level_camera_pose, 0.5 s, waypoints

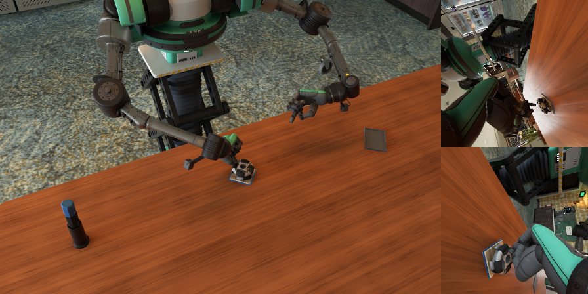R 66 984 934, 54 84 7, -19 4 98, 0, tips 21 44 80, 17 50 125, 6 43 74, -10 40 66, -22 38 60. L 259 905 1055, -62 40 -67, 71 -7 -70, 0, tips 21 -44 81, 17 -47 124, 7 -44 74, -10 -40 66, -23 -39 60. Base. Camera 1810, 1 70 71, 100 -2 0
R517746484554584507481504598000t500500500i500500500m500500500r500500500l500500500 L565726514438540433571493430000t500500500i500500500m500500500r500500500l500500500 B500500500

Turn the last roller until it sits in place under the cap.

R520746476i500498500m500500501r500500501 L565726514437540433571494430000i500499501m500500499r500499499
